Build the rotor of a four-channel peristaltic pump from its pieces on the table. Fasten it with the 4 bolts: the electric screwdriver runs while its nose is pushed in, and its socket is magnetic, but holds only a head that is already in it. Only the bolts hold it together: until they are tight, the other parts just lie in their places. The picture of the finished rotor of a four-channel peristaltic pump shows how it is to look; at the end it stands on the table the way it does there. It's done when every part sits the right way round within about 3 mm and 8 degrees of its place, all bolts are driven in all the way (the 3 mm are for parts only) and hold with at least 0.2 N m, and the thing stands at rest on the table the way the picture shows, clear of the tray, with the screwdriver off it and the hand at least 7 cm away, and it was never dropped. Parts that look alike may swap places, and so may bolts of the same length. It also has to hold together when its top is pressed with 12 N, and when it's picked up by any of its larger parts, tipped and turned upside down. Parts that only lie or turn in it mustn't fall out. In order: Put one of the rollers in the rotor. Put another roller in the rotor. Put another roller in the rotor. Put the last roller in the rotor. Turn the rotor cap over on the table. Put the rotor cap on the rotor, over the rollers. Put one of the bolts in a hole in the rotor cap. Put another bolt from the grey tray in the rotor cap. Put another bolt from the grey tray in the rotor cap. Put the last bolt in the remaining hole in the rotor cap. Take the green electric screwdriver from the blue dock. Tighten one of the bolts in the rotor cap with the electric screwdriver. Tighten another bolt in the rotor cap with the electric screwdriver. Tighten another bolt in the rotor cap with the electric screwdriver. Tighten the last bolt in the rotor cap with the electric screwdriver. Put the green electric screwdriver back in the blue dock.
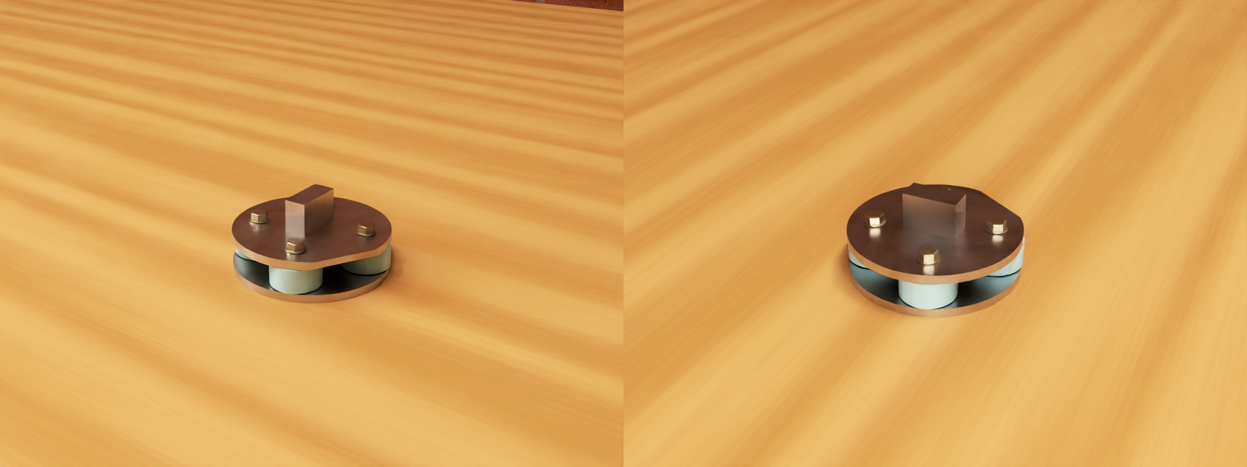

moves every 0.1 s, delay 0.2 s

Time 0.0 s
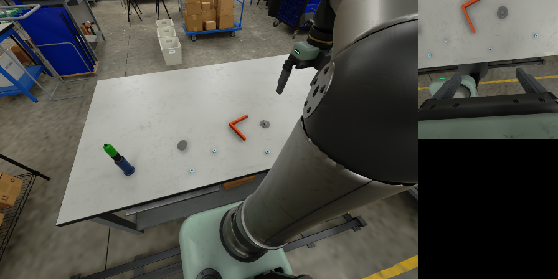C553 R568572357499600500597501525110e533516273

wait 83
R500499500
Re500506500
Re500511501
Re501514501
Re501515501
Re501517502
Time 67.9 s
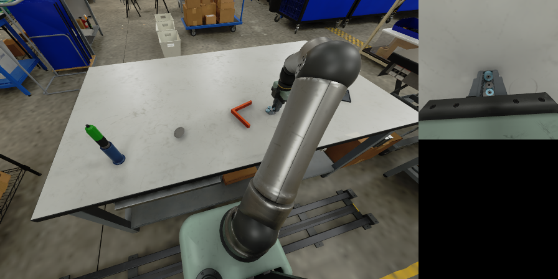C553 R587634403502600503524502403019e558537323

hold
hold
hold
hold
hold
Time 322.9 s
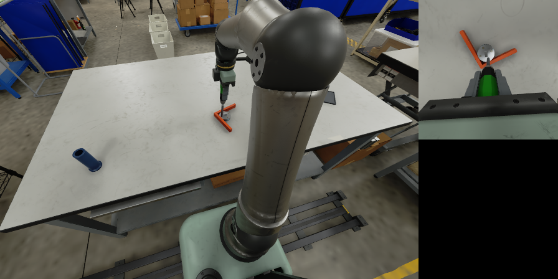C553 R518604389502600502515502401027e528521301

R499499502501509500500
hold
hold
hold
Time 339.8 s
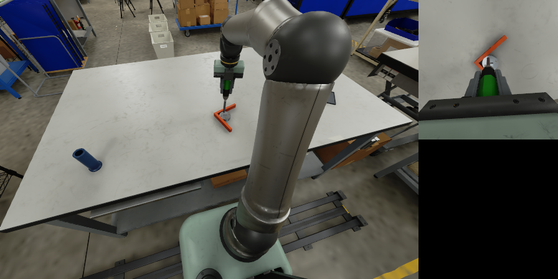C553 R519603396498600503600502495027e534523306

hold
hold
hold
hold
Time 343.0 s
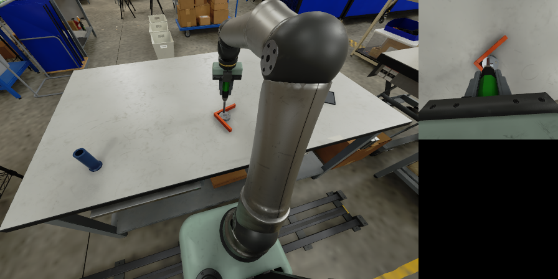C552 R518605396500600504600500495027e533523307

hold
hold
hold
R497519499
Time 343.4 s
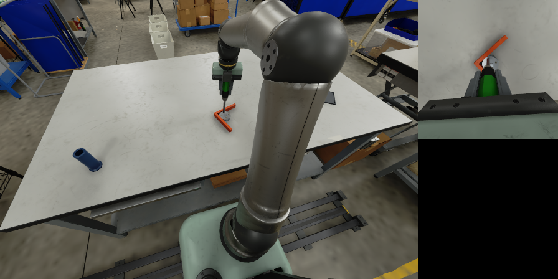C552 R518605396500600504600500495027e533523307

hold
hold
hold
hold
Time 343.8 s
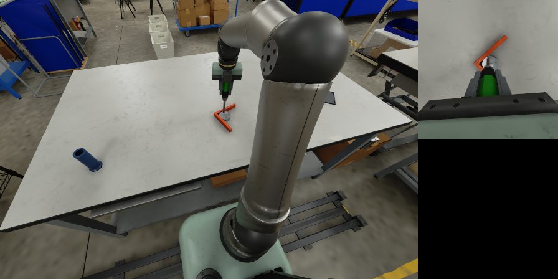C552 R518605396501600504600500495027e533523307

hold
hold
hold
hold
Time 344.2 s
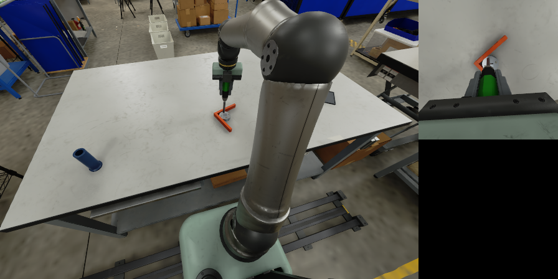C552 R518605396501600504600500495027e533523307

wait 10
R498518499
R499512500
R500507499499500503500
R501506493507500504500
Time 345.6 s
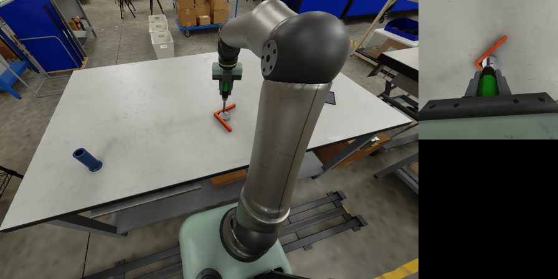C552 R518605396500600504600500495027e533523306

R501507486514500505500
R501508483518500506500
R501508484518499506500
R501509485518499506500
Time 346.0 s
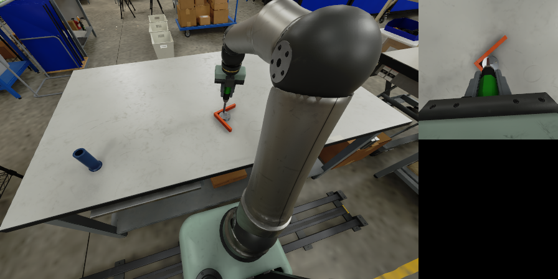C552 R519605392496598519600505495027e533520297

R500508487516499506500
R500501491509500504500
R499493496500500502500
R501488504492499500500
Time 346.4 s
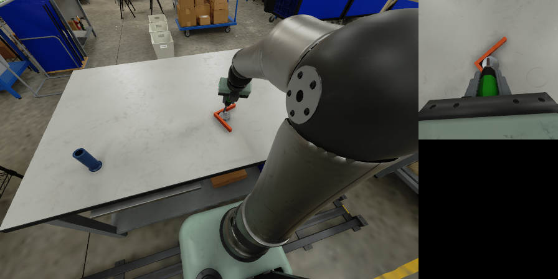C553 R521606385490590543599512498027e531516277

R505483511487499498500
R506485517482500496500
R507488519480500494500
R507494518480500494500
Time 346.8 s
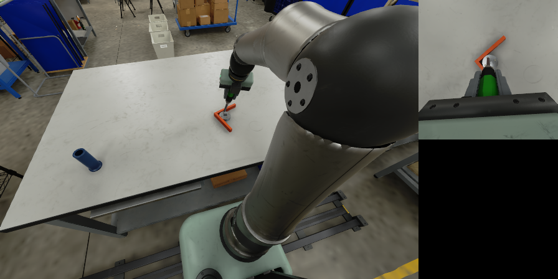C553 R522601387491595529599511497027e532516280

R507497515483500496500
R504500509491500498500
hold
hold
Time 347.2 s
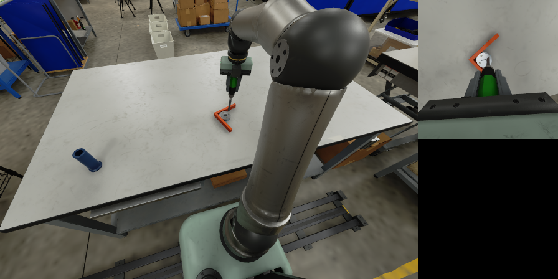C553 R525599394498600502600502495027e535522301

hold
hold
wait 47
R500502499
R500505497
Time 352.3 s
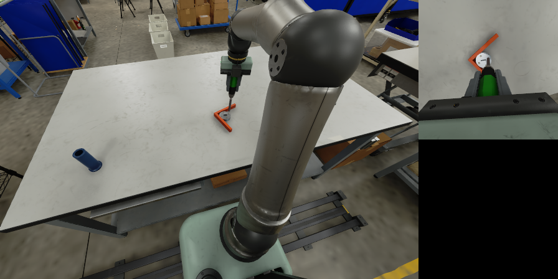C553 R525599394498600502600502495027e535522303

R500506496501500500500
R500506497
R500504499
R500503500
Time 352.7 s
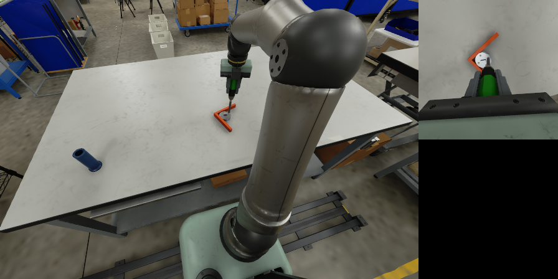C553 R525601393498600503600502495027e535522302

R500502500
R499502500
R499502500
R500503500
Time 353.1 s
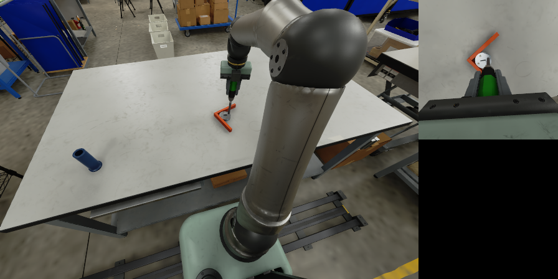C553 R525603393498600503600502495027e535522302

R500504500
R500505500
R500505500
hold
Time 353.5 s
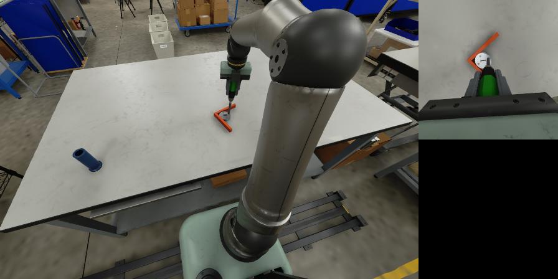C553 R525603393498600503600502495027e535522302

hold
hold
R500501499
R500500499
R500500499
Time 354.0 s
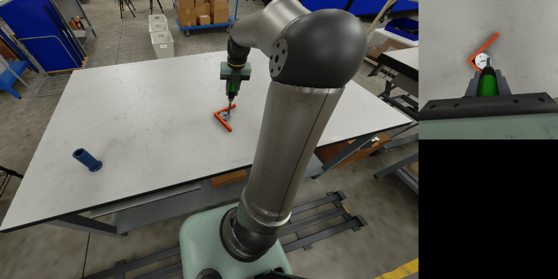C553 R525604393498600503600502495027e535522302

hold
hold
hold
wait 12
R499500501
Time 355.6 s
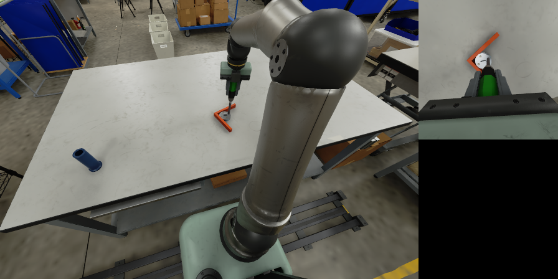C553 R525603393498600504600502495027e535522302

R498498502
R496498504
R494498506
R492498506
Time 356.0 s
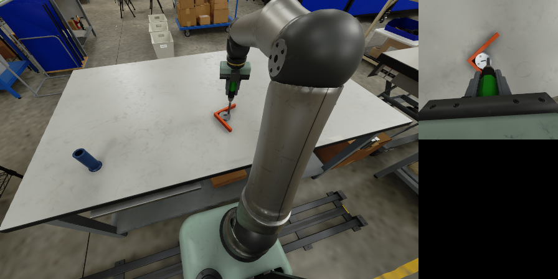C553 R524603393499600502600501495027e535522303

R490498505
R490498503
R490499502
R493500500
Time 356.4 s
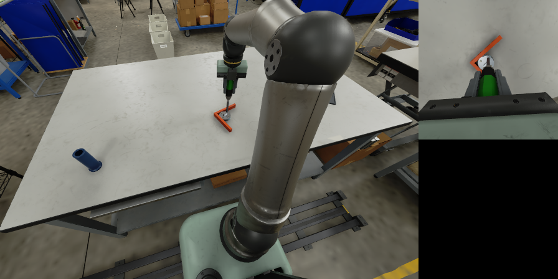C553 R522603395500600503600500495027e534523305

R496501500
R499501500
hold
hold
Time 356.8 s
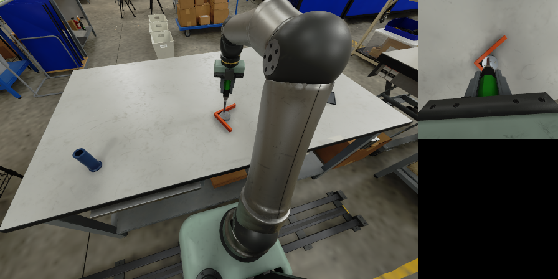C553 R519603396498600503600502495027e534523306

hold
hold
hold
hold
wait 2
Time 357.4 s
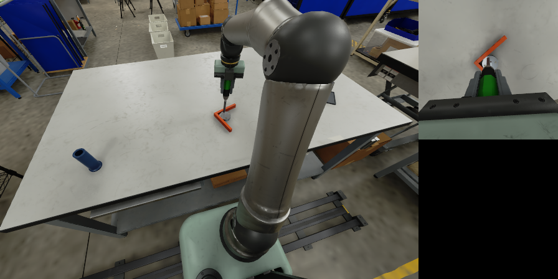C553 R519603396498600503600502495027e534523306

hold
hold
hold
hold
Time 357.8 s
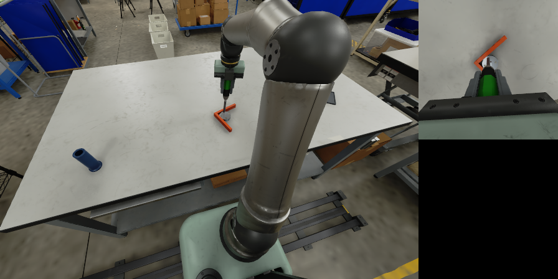C553 R519603396498600503600502495027e534523306

hold
hold
hold
hold
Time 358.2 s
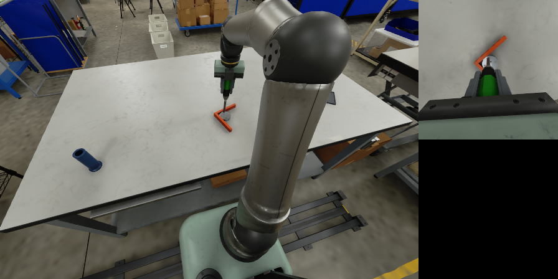C553 R519603396498600503600502495027e534523306

hold
hold
hold
hold
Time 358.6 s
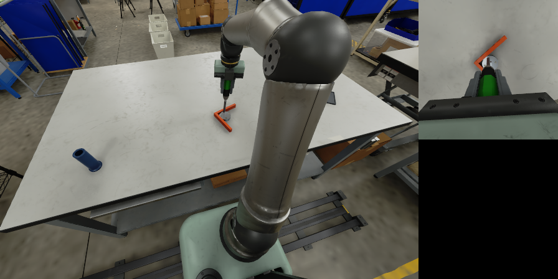C553 R519603396498600503600502495027e534523306

hold
hold
hold
hold
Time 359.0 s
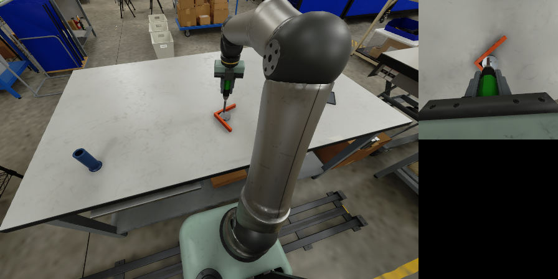C553 R519603396498600503600502495027e534523306

hold
hold
hold
hold
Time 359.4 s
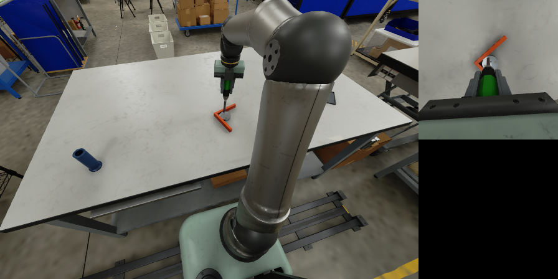C553 R519603396498600503600502495027e534523306

hold
hold
hold
hold
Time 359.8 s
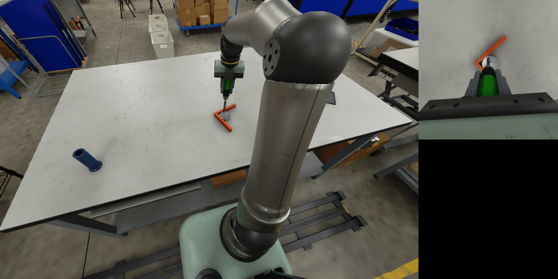C553 R519603396498600503600502495027e534523306

hold
hold
hold
hold
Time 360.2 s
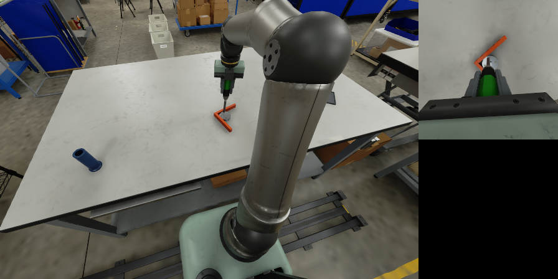C553 R519603396498600503600502495027e534523306

hold
hold
hold
hold
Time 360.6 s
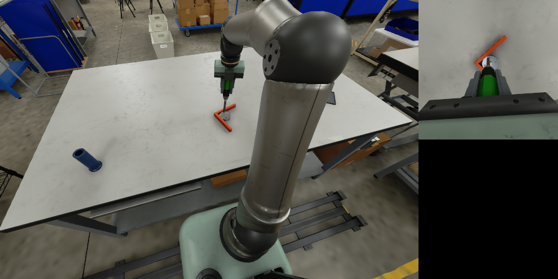C553 R519603396498600503600502495027e534523306

hold
hold
hold
hold
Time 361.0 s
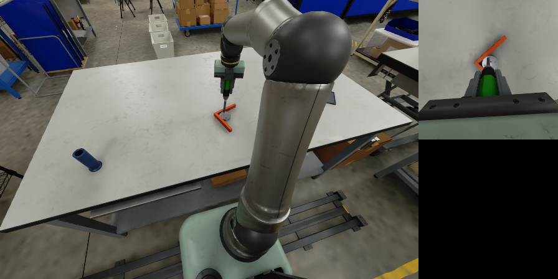C553 R519603396498600503600502495027e534523306

hold
hold
hold
hold
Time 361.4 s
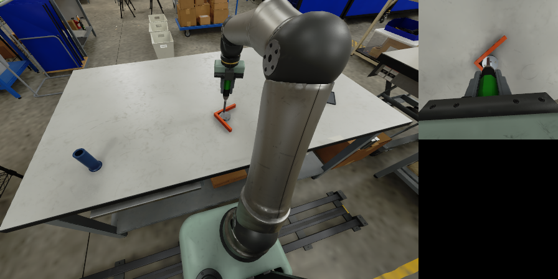C553 R519603396498600503600502495027e534523306

hold
hold
hold
R499504499
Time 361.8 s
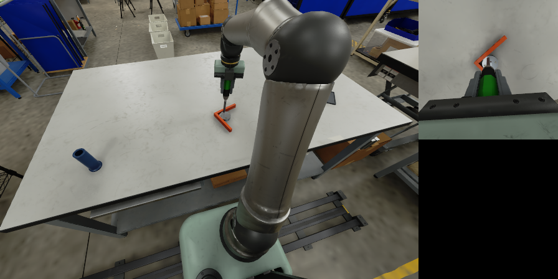C553 R519603396498600503600502495027e534523306

R498508499
R498511499
R498513500
R498517499
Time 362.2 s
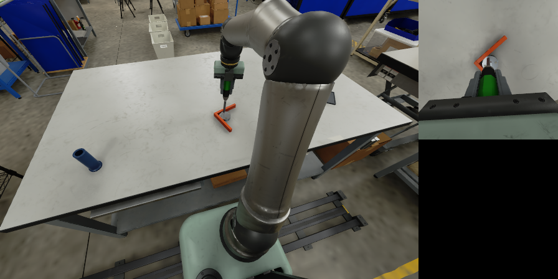C553 R519604396499600504600502495027e533523306

R497521499
hold
R497521499
hold
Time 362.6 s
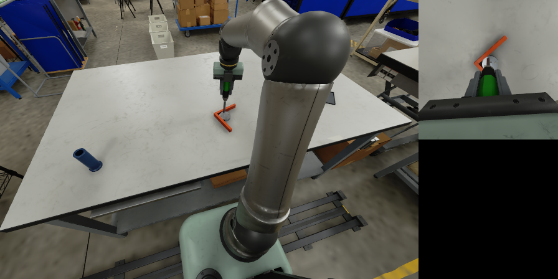C552 R519605396500600504600501495027e533523306

hold
hold
hold
hold
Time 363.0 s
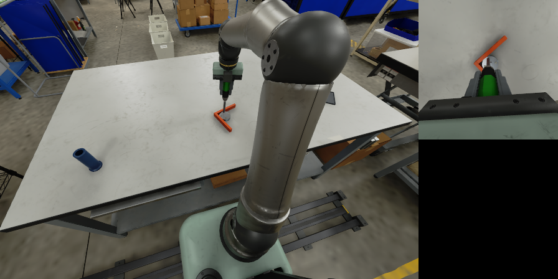C552 R519605396500600505600500495027e533523306

hold
hold
hold
hold
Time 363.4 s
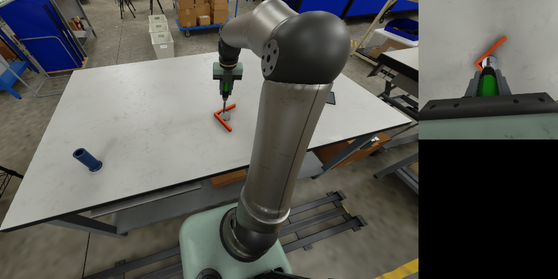C552 R519605396500600505600500495027e533523306

hold
hold
hold
hold
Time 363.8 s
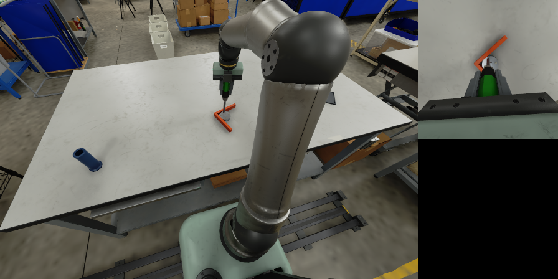C552 R519605396500600505600500495027e533523306

R500500501500501500500
hold
hold
hold
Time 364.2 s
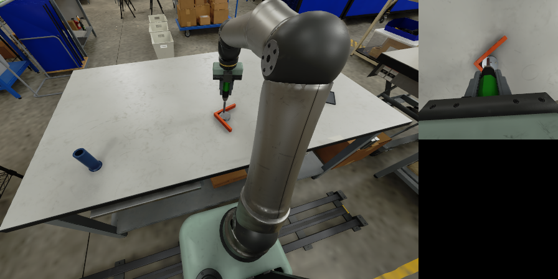C553 R519604395501600504600500495027e533523305

hold
hold
hold
hold
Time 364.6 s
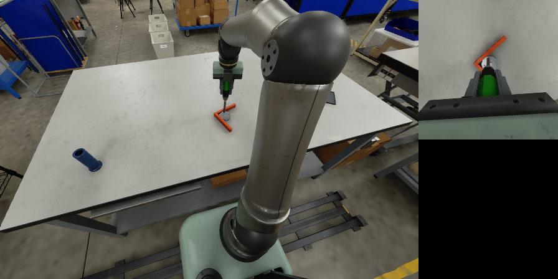C553 R519604396501600504600499495027e533523305

hold
hold
hold
hold
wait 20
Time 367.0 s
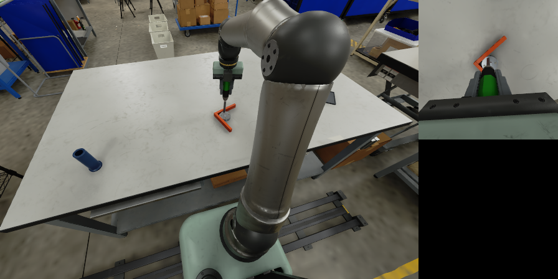C553 R519604396501600504600499495027e533523305

hold
hold
hold
hold
